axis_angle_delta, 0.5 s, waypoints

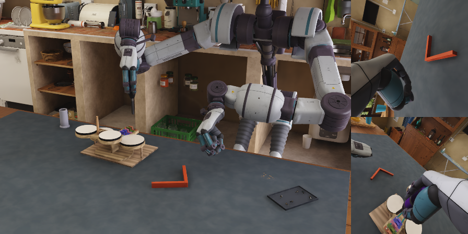R 641 -398 1038, -3 1 -100, 94 34 -2, 25, tips 23 35 153, 33 80 155, 9 81 154. L 727 17 862, 25 53 -81, -96 27 -12, 0, tips 24 -50 133, 28 -66 135, 9 -55 84. Base. Camera 2017 472 1547, -84 -41 -37, -44 90 0

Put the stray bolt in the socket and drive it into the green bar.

right position: 0.8 2.0 0.5; rotation: -1.00 -0.07 -0.02 0.2; gripper: 1.0; thumb: 0.1 2.3 -0.7; index: -0.2 -1.1 -0.3; middle: -0.1 -1.3 -0.6
left position: 1.2 -1.6 1.7; rotation: 0.48 -0.32 -0.81 20.1; thumb: 0.0 -0.1 0.0; index: 0.0 0.0 -0.1; middle: 0.0 0.0 0.1
base: 0.0 0.0 0.0
